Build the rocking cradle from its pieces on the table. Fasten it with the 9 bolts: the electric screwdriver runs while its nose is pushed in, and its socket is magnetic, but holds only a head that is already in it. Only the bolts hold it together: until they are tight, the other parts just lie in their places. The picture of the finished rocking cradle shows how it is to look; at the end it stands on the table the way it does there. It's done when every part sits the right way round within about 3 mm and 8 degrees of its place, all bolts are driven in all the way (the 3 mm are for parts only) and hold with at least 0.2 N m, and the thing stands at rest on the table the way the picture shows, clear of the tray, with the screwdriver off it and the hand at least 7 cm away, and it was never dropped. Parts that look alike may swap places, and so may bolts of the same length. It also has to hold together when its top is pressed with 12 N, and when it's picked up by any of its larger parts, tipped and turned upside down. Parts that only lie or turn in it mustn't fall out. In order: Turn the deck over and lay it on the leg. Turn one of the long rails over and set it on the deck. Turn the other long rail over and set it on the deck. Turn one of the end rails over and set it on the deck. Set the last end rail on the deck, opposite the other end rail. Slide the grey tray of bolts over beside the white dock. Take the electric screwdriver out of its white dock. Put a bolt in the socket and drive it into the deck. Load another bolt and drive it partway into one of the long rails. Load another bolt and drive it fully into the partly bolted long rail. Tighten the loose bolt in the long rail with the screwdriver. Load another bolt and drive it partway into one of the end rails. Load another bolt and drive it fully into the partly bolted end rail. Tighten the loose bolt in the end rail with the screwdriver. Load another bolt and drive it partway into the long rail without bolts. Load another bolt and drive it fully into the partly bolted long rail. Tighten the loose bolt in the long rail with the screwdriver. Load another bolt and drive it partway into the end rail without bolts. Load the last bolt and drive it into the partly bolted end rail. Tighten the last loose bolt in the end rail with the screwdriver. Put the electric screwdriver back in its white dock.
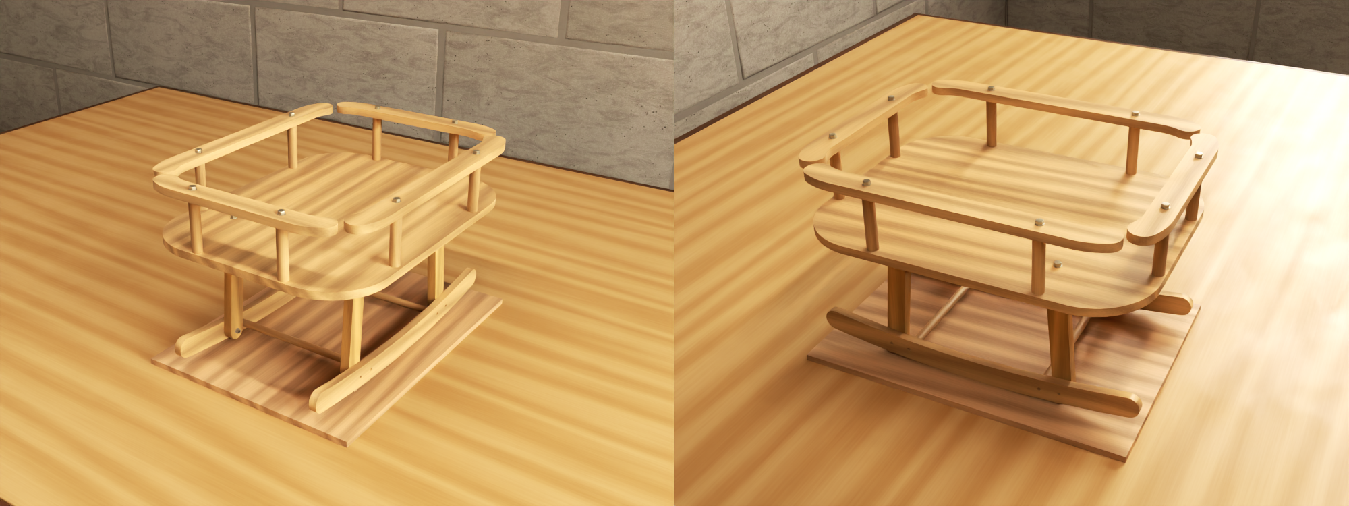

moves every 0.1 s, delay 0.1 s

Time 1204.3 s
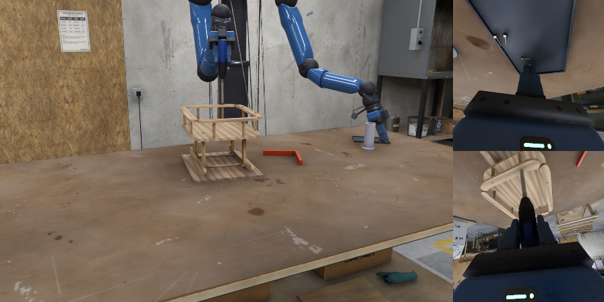C515 R496516609504578438600500506036e478529699 L671600658533591474561500579002e599527730

hold
hold
hold
hold
hold
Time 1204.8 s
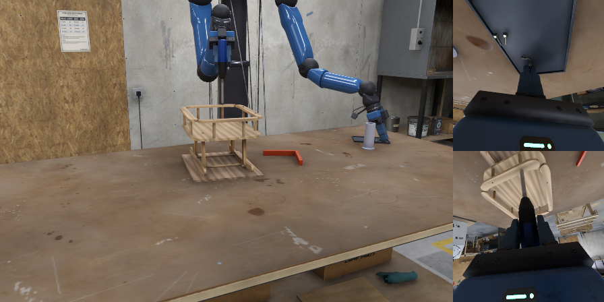C515 R496516610504578437600500506036e478529699 L671600658533591474561501579002e599527730

hold
hold
hold
hold
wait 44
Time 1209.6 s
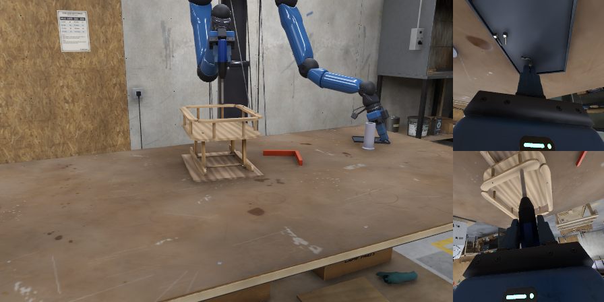C515 R496516610504578437600500506036e478529699 L671600658533591474561501579002e599527730

hold
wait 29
L500495500
R500501500 L500486500
R500502500 L496476498500499501500
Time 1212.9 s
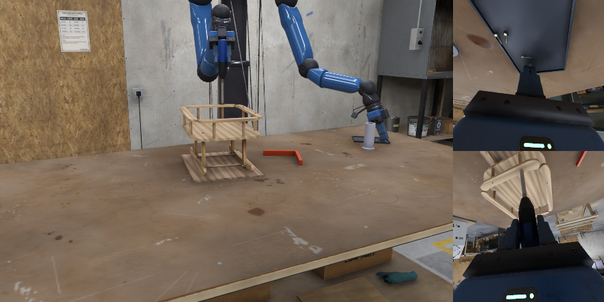C515 R496517610504578438600500506036e478529699 L672597658533591474561501579002e599527731

R500503500 L490469496498498503500
R500503500 L478468492496497506500
R500503500 L464471487493495510500
R500504500 L454475485492494513500
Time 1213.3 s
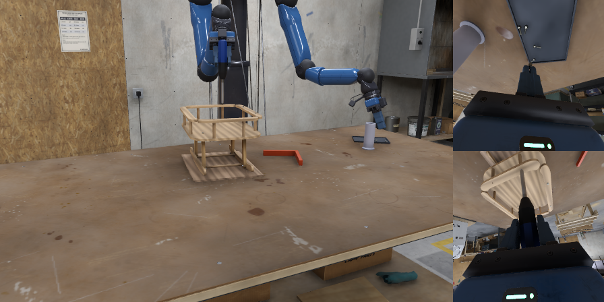C515 R496517610503578437600500506036e478529699 L662583654527591469556511582002e594529733

L450480487492494515500
L447486490493494517500
R500503499 L445491492493494518500
L444494492494494518500
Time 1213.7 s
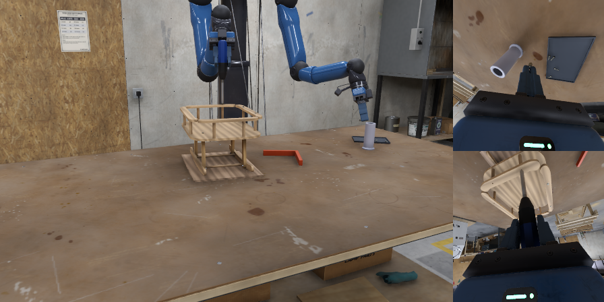C515 R496517610504578438600500506036e478529699 L639576650509591461542532585002e588532738

L443495489496494518500
R500504500 L442498486497495519500
L444501485498496520500
L445501484499496521500
